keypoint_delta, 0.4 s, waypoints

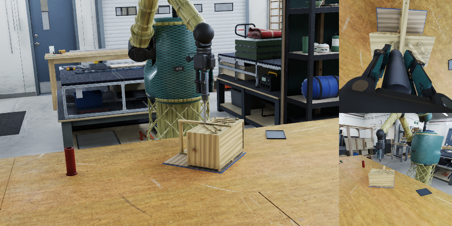R 136 300 1740, -1 100 0, 70 1 71, 32. Base. Camera 626, -1 22 97, 100 5 0

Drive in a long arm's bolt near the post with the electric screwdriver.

R496500501509501507496500494 B500500500
